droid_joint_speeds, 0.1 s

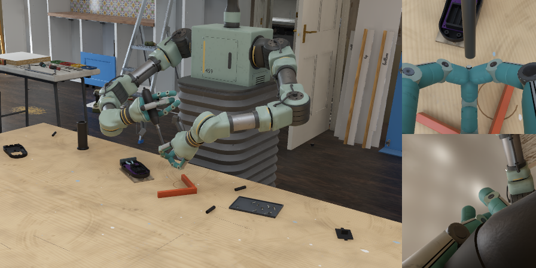R joints 55 24 -71 77 -26 81 -53, 454 49 291, -35 83 43, -94 -27 -23, 27, tips 0 27 134, 15 13 156, -15 8 155. L joints 67 41 -82 87 -77 67 -151, 497 76 100, -13 -76 -63, -91 -16 38, 0, tips 0 8 132, 6 -4 132, -6 -3 131. Torso joints 352. Base. Camera 1780 1125 689, -78 -56 -29, -59 81 3

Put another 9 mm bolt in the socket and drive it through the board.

[0.00, 0.00, 0.00, 0.00, 0.00, 0.00, 0.00, 0.81, 0.000, 0.000, 0.000, -0.019, -0.014, -0.003, 0.000, 0.000, 0.000, 0.00, 0.00, 0.00, 0.00, 0.00, 0.00, 0.00, 1.00, 0.000, 0.000, 0.000, 0.000, 0.000, 0.000, 0.000, 0.000, 0.000, 0.000, 0.000, 0.000, 0.00]
